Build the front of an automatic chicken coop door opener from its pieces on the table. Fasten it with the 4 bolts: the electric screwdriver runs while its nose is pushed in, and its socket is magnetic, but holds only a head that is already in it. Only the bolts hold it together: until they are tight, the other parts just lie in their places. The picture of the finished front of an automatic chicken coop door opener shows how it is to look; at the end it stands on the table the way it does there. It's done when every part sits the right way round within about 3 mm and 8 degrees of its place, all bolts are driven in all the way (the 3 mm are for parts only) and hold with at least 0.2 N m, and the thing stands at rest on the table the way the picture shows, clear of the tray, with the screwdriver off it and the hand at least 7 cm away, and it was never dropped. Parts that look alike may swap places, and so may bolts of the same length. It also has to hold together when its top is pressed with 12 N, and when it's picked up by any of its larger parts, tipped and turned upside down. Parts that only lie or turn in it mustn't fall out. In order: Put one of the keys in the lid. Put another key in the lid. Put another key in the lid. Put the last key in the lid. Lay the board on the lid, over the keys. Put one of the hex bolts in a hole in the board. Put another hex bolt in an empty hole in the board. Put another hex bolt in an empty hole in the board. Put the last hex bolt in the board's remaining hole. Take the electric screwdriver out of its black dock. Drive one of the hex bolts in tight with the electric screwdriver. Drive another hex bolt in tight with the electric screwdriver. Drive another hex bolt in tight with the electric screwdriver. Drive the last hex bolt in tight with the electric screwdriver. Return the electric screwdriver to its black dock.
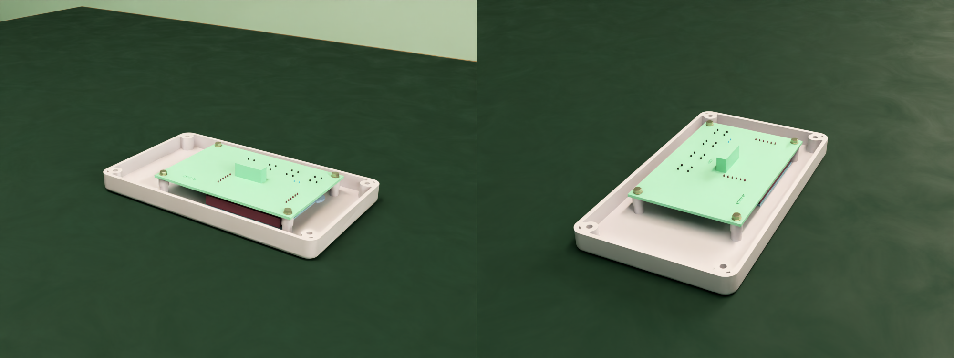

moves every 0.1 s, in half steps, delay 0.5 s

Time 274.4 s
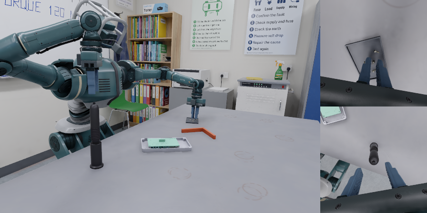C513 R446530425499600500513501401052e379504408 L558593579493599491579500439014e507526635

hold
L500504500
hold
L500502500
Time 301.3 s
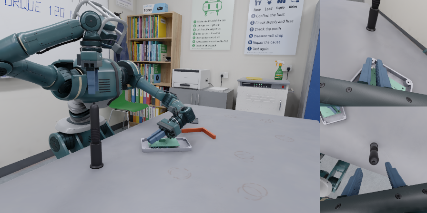C513 R446530425499600500513501401052e379505408 L491584460423542452448501585011e518561560

L550508598509506467500
L552510600511508467500
L550508600511508467500
L550506600511508467500e498460574
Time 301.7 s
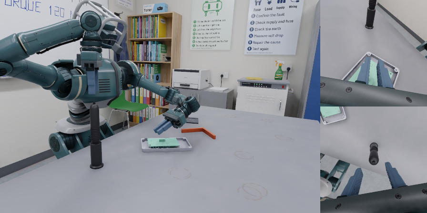C513 R446530425499600500513501401052e379505408 L500578471427550454448504585016e522555569

L550504600511508469500
L552506602513508469500
L554508602513510469500
L554506600513510467500
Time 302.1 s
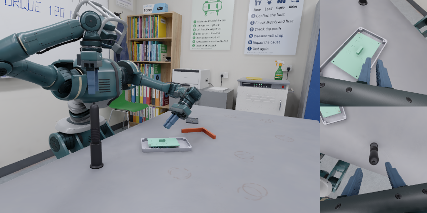C513 R446530425499600501513501401052e379505408 L510579492440569460454510588013e526548586

L554506598513510467500
L554506598515510469500
L553506596515510471500
L554504598515510469500
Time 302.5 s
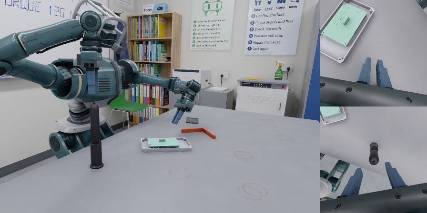C513 R446530425499600501513501401052e379504407 L521581513457585469461513591013e525541601

L556502600517510470500
L556500602517510472500
L554500600517510472500
L545506587515508475500
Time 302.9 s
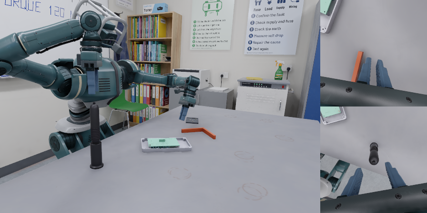C513 R446530425499600501513501401052e379504407 L533582534476595480471513595013e520536615

L530514563512506481500
L518524540507504489500
L506534517
L502536504
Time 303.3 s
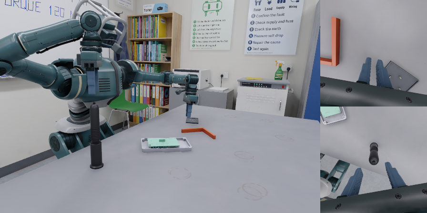C513 R446530425499600501513501401052e379504408 L545583555497600492480507598013e514533626

L500528500
L500514500
hold
hold
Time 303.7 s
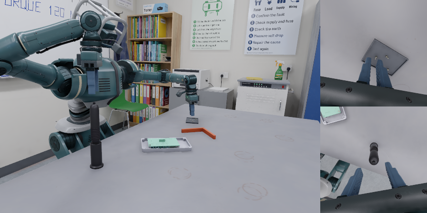C513 R446530425499600500513501401052e379504407 L552585569511599500486501599013e508531633

hold
hold
hold
hold
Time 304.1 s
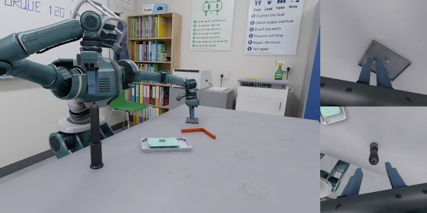C513 R446530425499600500513501401052e379504407 L552591570511599500486501599013e508532633

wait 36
L498502502
L498506504502502500500
L498506504
L498506504500502500500
L500506502500502498500
L500508500
L500508498
L500506500
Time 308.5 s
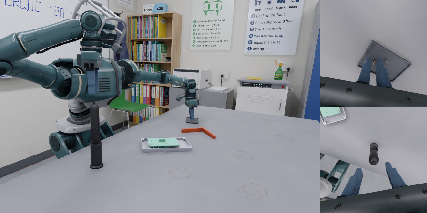C513 R446530425499600500513501401052e379504407 L552592570511599501486501599013e508533634

L502506500
hold
L500504500
hold
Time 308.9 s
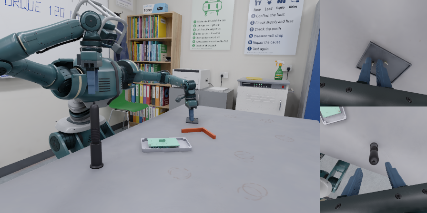C513 R446530425499600500513501401052e379504407 L552593571512599501488500599013e507533634

L498504502
hold
L500502500
hold
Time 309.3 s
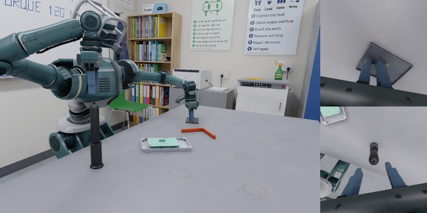C513 R446530425499600500513501401052e379504407 L552594571512599501487500599013e508533634

L500502500
L500502500
L500504500
L500504498
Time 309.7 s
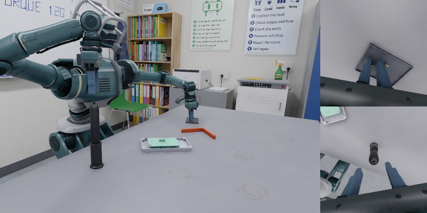C513 R446530425499600500513501401052e379504407 L552595571512599501488500599013e507533634

L500500500
hold
hold
hold
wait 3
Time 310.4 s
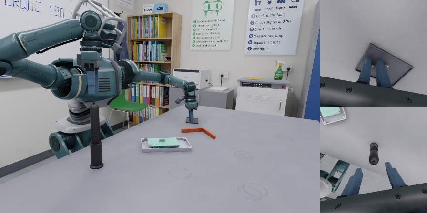C513 R446530425499600500513501401052e379504407 L552595571512599501488500599013e507533634

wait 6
L500500498500500500495
hold
hold
L500500500500500500497
hold
hold
hold
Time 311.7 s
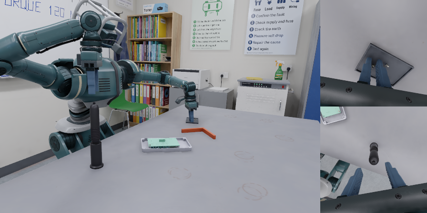C513 R446530425499600500513501401052e379504407 L552595571512599501488500599008e508533634

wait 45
L498498500
L498484502
L498466502
L496448496
L491440485500500502500
L476452461493496513500
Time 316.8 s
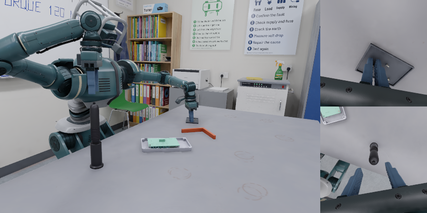C513 R446530425499600500513501401052e379504407 L552595571512599501488500599006e508533634

L460470438485492525500
L446488420481488532500
L437496411480488534500
L435500407482488534500
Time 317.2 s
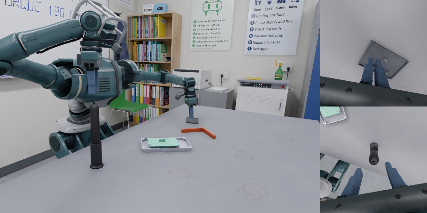C513 R446530425499600500513501401052e379504407 L551587570512599501487501599006e507532634

L437498405482488536500
L438496403482488536500e529516453
L440494403482490536500
L437494405484490537500
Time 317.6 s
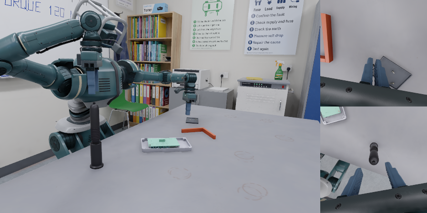C513 R446530425499600500513500401052e379504407 L541581556494599490480508598006e512533629

L435496407486490537500
L435498407486490537500
L435496405486490537500
L435494405486490539500
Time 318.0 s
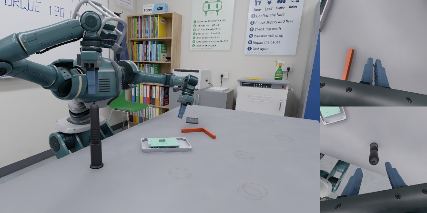C513 R446530425499600500513500401052e379504408 L528581536470593477469513594006e518537620

L436494403488492539500
L439492405488492539500
L441488406488492537500
L446492414490494535500e492536437
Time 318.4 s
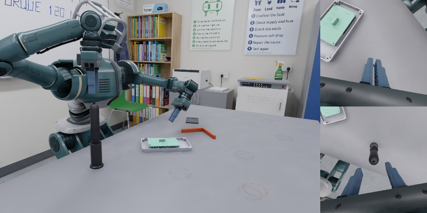C513 R446530425499600500513500401052e379505408 L514580516448578466459513590006e522543608

L451496427491496533500
L459510446494496523500
L471522465497498512500
L480530480
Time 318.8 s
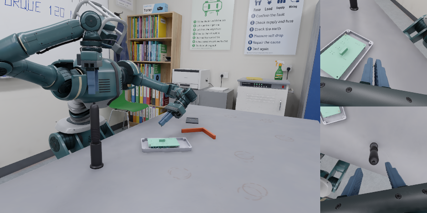C513 R446530425499600500513500401052e379505408 L501578496431557456451507587006e523552595

L485536488498500502500
L491530493
L496520498
L500510500
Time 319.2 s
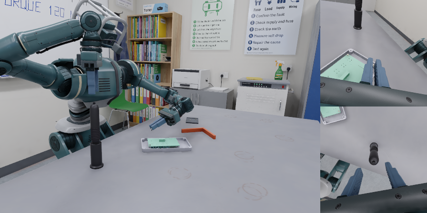C513 R446530425499600500513501401052e379504407 L491578482422540452448500585006e521559583

hold
hold
hold
hold
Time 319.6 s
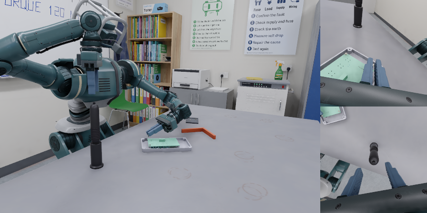C513 R446530425499600500513501401052e379504407 L488584480421538452448501585006e519564580

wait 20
L500502500
L502504500
L502504500
L500504500
hold
hold
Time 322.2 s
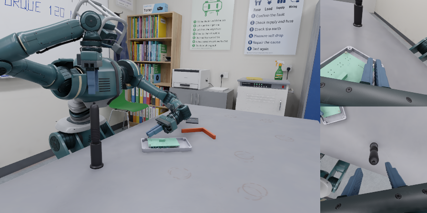C513 R446530425499600500513501401052e379504407 L488585480421539452448501585006e519564580

L500502500
hold
hold
hold
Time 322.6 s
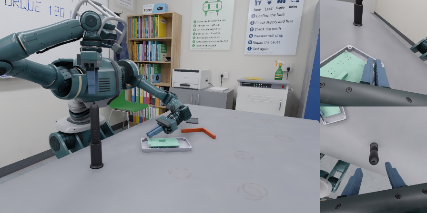C513 R446530425499600500513501401052e379504407 L489586480421539452448501585006e518564580

L500502500
hold
L500502500
L500502500
L500504500
hold
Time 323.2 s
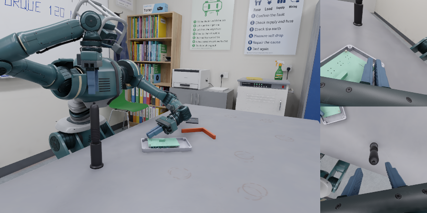C513 R446530425499600500513501401052e379504407 L489587480421539452448501585006e518564580

L500502502
L500502502
L500502500
hold
